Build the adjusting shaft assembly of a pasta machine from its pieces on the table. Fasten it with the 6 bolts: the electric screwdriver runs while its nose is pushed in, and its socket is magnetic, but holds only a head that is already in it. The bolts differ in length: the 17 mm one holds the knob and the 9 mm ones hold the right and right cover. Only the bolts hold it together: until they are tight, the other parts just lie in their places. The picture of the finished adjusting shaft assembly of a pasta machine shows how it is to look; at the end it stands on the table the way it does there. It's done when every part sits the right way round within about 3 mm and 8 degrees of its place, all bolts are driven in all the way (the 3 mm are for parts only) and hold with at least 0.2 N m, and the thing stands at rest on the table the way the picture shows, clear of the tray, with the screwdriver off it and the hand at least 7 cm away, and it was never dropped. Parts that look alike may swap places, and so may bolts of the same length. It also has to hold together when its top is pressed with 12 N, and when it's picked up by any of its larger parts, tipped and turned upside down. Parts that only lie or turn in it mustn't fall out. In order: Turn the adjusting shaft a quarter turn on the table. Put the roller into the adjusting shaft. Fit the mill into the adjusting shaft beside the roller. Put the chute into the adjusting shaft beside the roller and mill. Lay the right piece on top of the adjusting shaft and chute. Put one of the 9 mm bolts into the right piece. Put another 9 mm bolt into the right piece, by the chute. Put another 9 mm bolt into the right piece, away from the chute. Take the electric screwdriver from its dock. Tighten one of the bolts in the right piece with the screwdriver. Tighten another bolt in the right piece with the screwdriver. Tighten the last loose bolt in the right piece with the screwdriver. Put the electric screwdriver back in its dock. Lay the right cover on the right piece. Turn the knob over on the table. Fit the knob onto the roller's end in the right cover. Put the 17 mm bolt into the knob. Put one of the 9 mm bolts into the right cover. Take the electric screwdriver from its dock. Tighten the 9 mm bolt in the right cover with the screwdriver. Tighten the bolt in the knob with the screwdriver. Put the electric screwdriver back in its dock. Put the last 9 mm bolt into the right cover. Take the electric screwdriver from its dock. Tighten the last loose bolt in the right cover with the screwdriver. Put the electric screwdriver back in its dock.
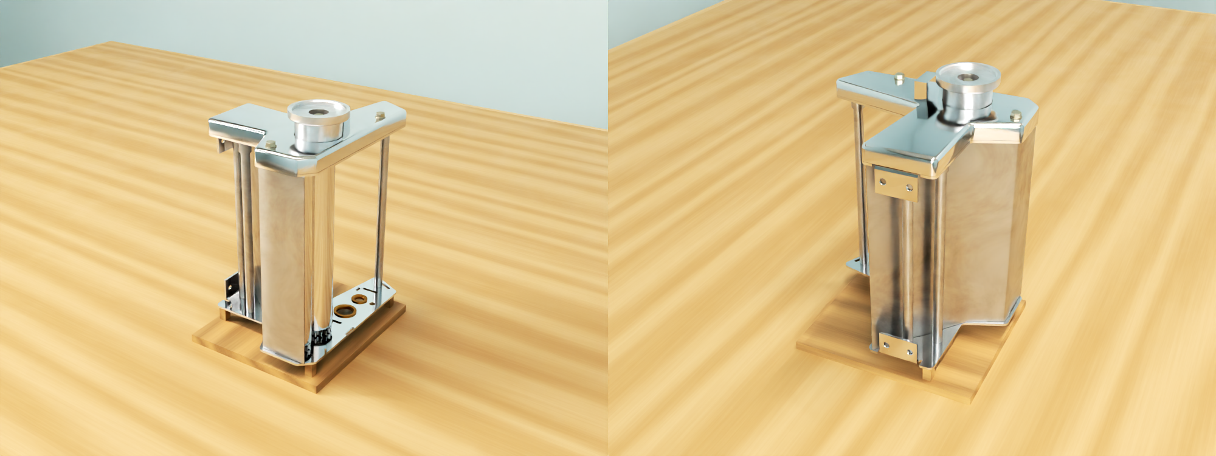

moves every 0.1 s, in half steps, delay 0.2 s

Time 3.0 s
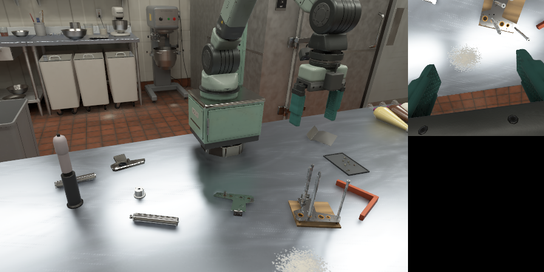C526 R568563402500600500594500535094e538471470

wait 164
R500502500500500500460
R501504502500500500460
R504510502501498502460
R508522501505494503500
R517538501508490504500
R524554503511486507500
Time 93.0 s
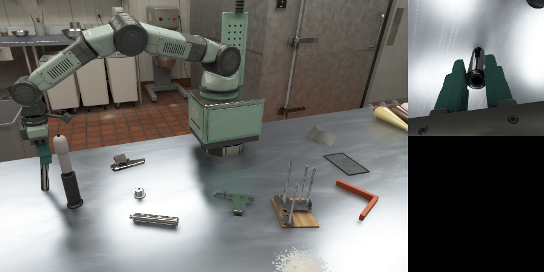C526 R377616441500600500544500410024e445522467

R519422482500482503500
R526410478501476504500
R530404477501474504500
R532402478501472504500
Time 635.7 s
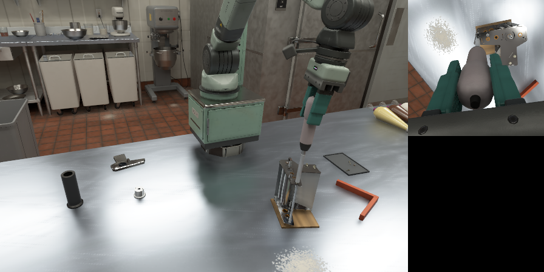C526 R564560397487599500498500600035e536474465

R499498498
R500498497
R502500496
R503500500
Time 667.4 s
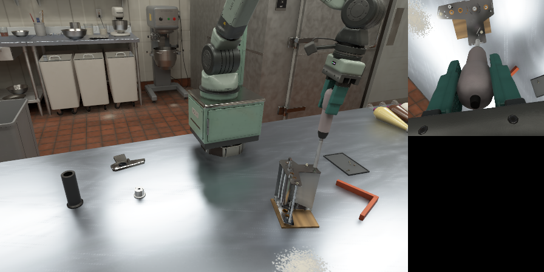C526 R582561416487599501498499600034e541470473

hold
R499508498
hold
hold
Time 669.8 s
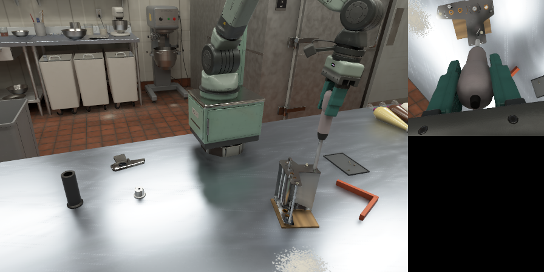C526 R582562416488599501497499600034e541470473

hold
R500506500
hold
hold
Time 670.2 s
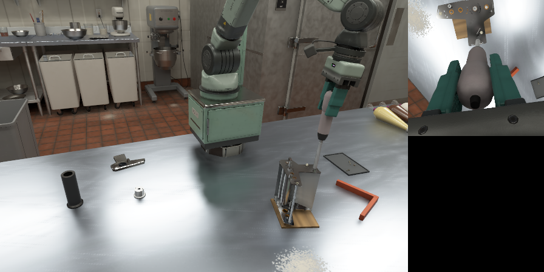C526 R582563416487599501497499600035e541471473

hold
hold
R499508498
hold
hold
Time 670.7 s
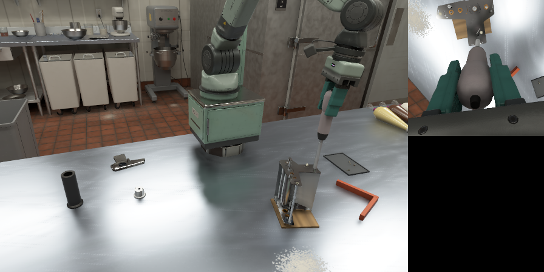C526 R582562416487599500497499600035e541470473

hold
hold
hold
hold
hold
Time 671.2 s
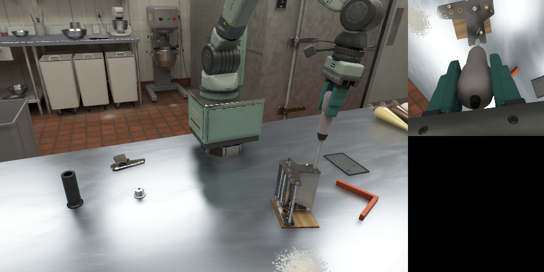C526 R582563416488599501497499600035e541471473

hold
hold
hold
hold
hold
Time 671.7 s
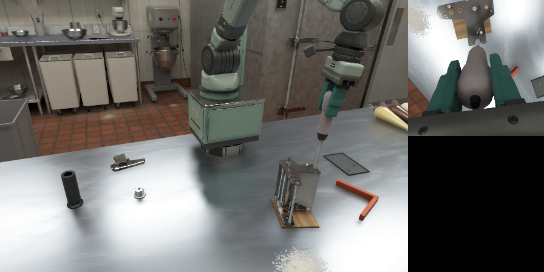C526 R582563416488599501497499600035e541471473

hold
hold
hold
hold
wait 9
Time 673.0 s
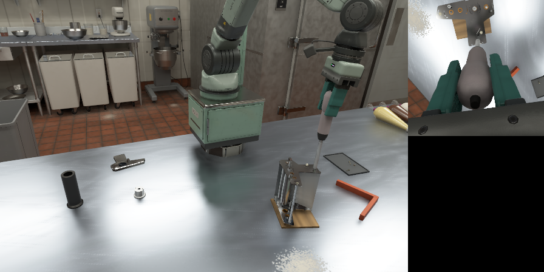C526 R582563416488599501497499600035e541471473

hold
hold
hold
hold
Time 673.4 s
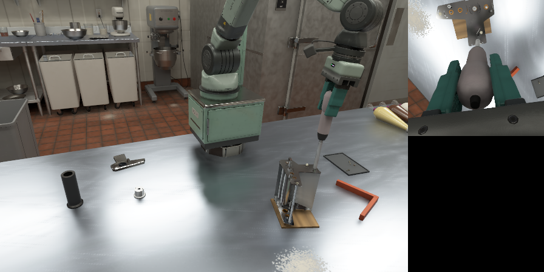C526 R582563416488599501497499600035e541471473

hold
hold
hold
hold
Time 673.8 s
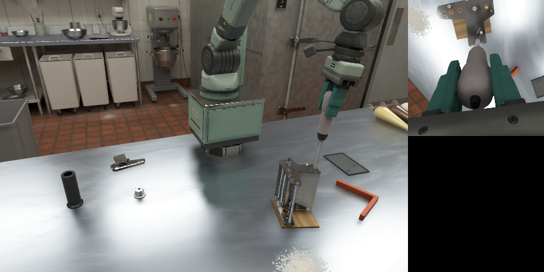C526 R582563416488599501497499600035e541471473

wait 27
R500504500
R500500500
R500494500
R502490499
R502488499
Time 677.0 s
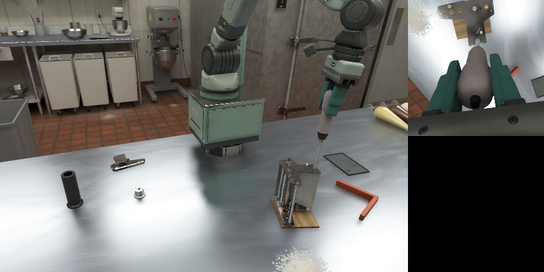C526 R582562416488599500497499600035e541470473

R502480499
R500480500
R498488504
R496494508
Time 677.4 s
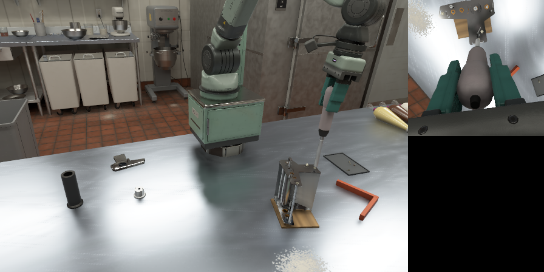C526 R582559416487599500498500600035e541470474

R496494511
R496494511
R496496511
R496498508
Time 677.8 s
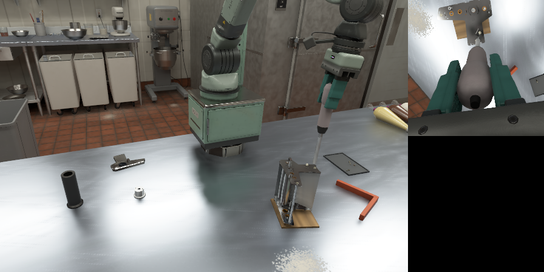C526 R582558417487599500497500600035e540469475

R498498504
hold
hold
hold
hold
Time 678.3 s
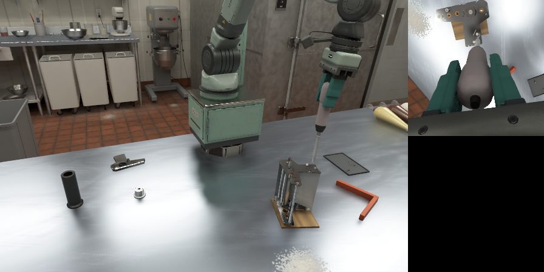C526 R581558419487599500497500600035e540468477

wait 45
R497498500
R493500501
R490502501
R489502499
R487502500
R488502502
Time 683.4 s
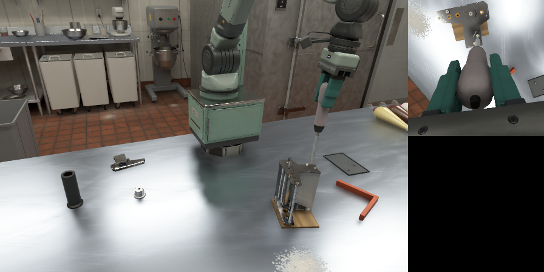C526 R580558419488599500497500600035e539468477

R493500501
R497500500
R499500498
hold
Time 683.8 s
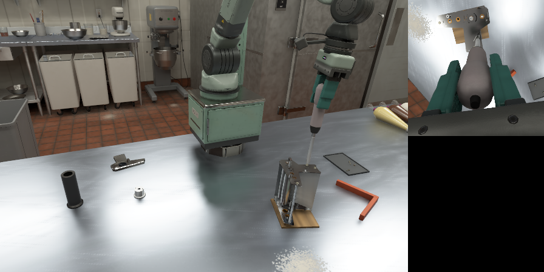C526 R578559419487599500498500600035e538467478

hold
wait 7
R501500502
R501502502
R500502500
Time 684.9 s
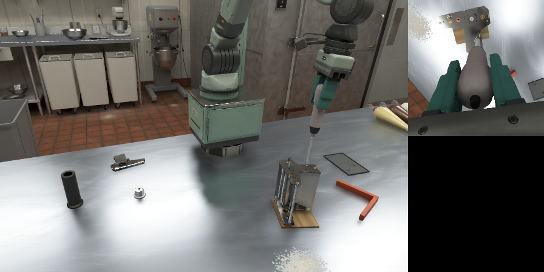C526 R577559419487599500498500600035e538467477

hold
R500502500
hold
hold
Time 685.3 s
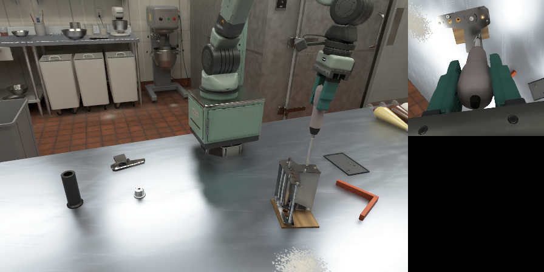C526 R577560419487599500497500600035e538467477

R500500500
hold
R500498500
hold
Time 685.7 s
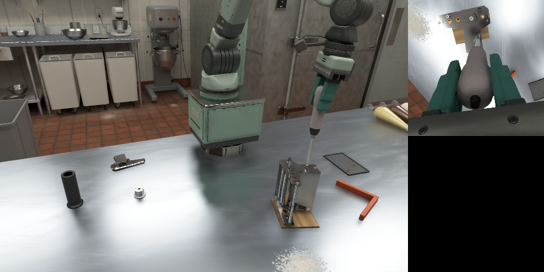C526 R578560419488599500497500600035e538467477

hold
hold
hold
hold
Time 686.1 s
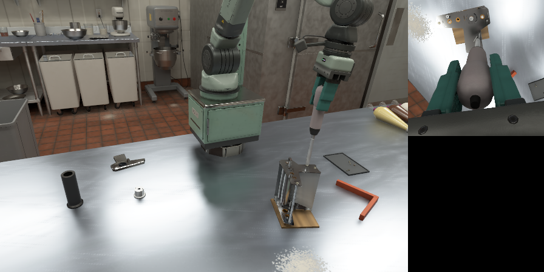C526 R578560419487599500498500600035e538467477

hold
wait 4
R501500502
hold
R504500505
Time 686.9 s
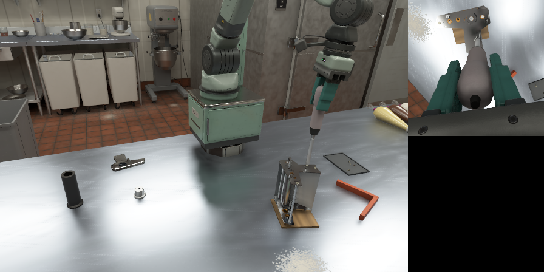C526 R578560419487599500498500600035e538467477

R504502505
R502500506
hold
R498502501
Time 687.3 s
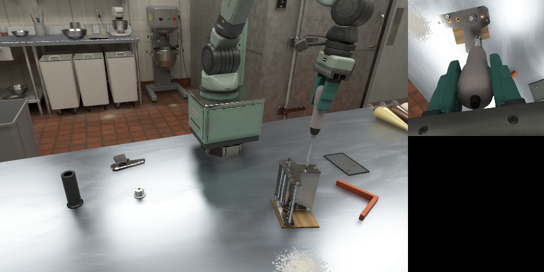C526 R578560419487599499497501600035e539467478

R497502500
R497500500
R497500500503500500500
R499498498
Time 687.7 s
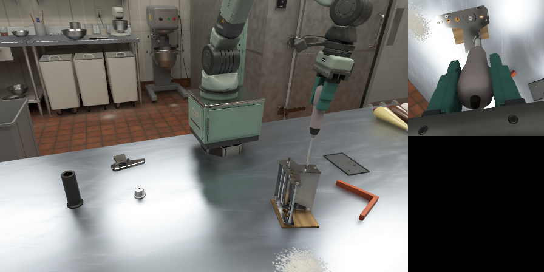C526 R578560420488599499497501600035e538467478

R500500497
R500500497
R500500497
R502500499
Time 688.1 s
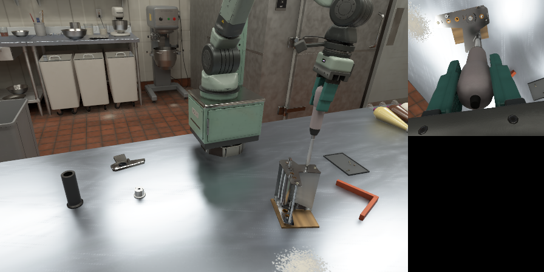C526 R578561419488599500497500600034e538467477

R503500500
R504500502
hold
R503500503
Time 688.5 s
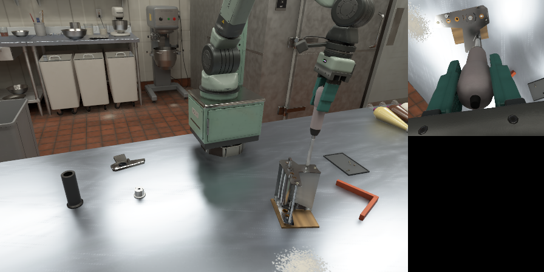C526 R578561419487599500497499600034e539468477

hold
R501500504
R498500504
hold
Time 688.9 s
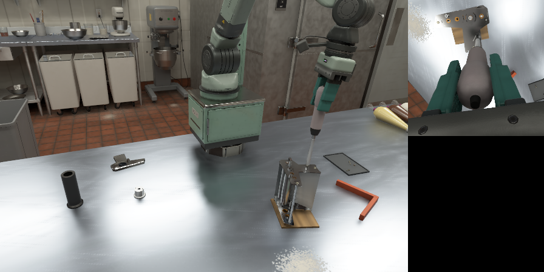C526 R578561419486599500497500600034e539468477

R497500500
R499500498
hold
hold
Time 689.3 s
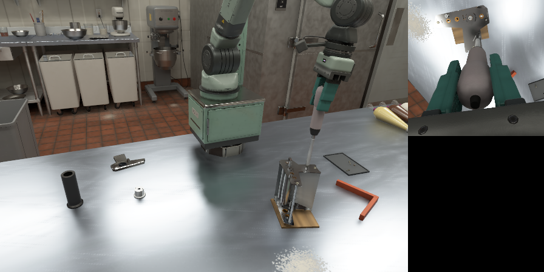C526 R578561419487599499497500600034e539467477

hold
hold
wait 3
R500502500
R500504500
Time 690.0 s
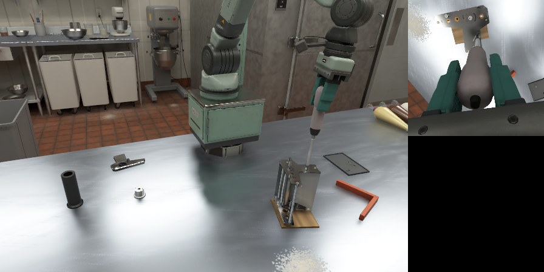C526 R578561419487599500497500600034e539467477

R500506500
hold
R498506501
R498506501
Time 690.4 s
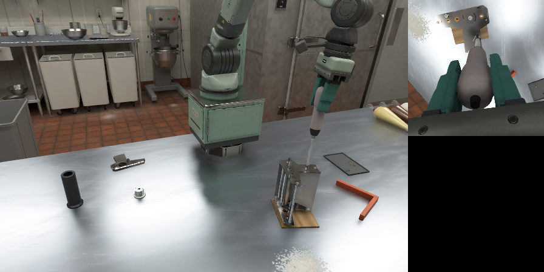C526 R578561419487599500497500600034e539468477

R500506500
R500506500
R500508500
hold
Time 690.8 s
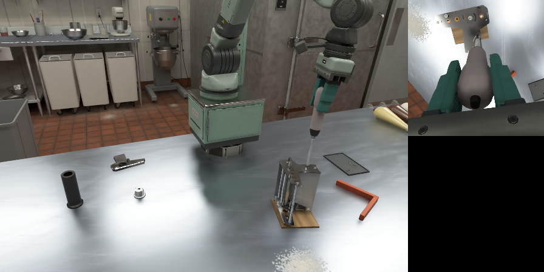C526 R578561419487599500497500600034e539468477

hold
hold
R498506501
hold
